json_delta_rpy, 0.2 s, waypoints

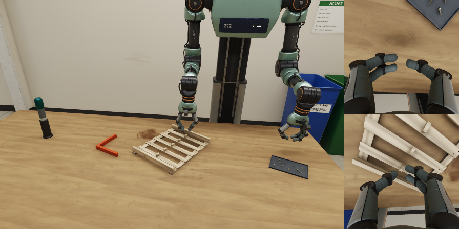R 331 -243 69, 0 -2 -100, 1 -100 2, 16, tips 0 -17 145, 12 16 146, -12 16 146. L 349 250 57, -8 -7 -99, 12 -99 6, 16, tips 0 17 130, 12 -16 131, -12 -16 130. Base. Camera 1304 -191 605, -90 -11 -43, -13 99 1

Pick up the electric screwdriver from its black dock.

{"right": {"position": {"x": 0.1, "y": 0.0, "z": 0.5}, "rotation": {"roll": -0.3, "pitch": 0.1, "yaw": 0.2}, "thumb": {"thumb_x": 0.0, "thumb_y": 0.3, "thumb_z": 0.0}, "index": {"index_x": 0.0, "index_y": 0.1, "index_z": 0.0}, "middle": {"middle_x": 0.0, "middle_y": 0.1, "middle_z": 0.0}}, "left": {"position": {"x": 0.2, "y": 0.8, "z": -0.3}, "rotation": {"roll": 0.5, "pitch": 0.4, "yaw": -0.5}, "thumb": {"thumb_x": 0.0, "thumb_y": 0.3, "thumb_z": 0.0}, "index": {"index_x": 0.0, "index_y": -0.8, "index_z": 0.0}, "middle": {"middle_x": 0.0, "middle_y": -0.1, "middle_z": -0.1}}, "base": {"forward": 0.0, "left": -3.5, "turn_left": 0.0}}
